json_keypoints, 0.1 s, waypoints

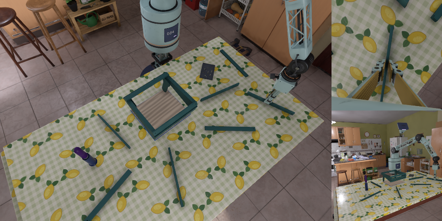R 916 229 36, 0 0 -100, -39 92 0, 10. Base. Camera 1077 -705 1050, -41 28 -87, 57 82 0
{"arm": {"points": [915.8, 228.7, 156.4, 921.8, 215.2, 36.4, 909.9, 242.9, 36.5]}, "base": [0.0, 0.0, 0.000]}

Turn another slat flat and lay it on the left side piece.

{"arm": {"points": [915.7, 228.8, 156.3, 919.9, 219.8, 36.3, 912.1, 238.2, 36.4]}, "base": [0.0, 0.2, 0.000]}
